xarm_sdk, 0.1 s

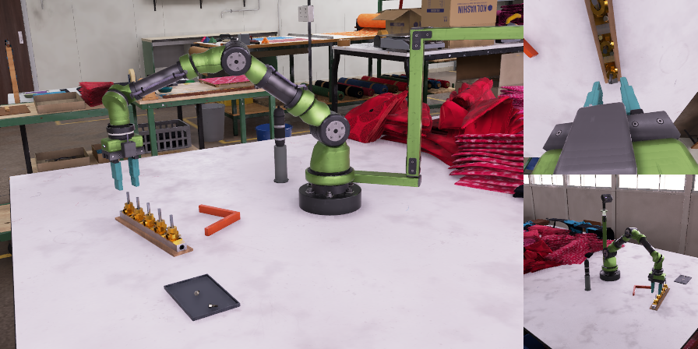R 259 -469 107, 0 0 -100, 86 -51 0, 35. Camera 1451 399 540, -89 -36 -29, -37 93 -4
arm.set_servo_cartesian([259.4, -469.5, 107.0, 179.9, -0.3, 59.4])
arm.set_gripper_position(314)

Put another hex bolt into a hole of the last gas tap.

arm.set_servo_cartesian([259.0, -468.6, 112.0, 179.9, -0.3, 59.5])
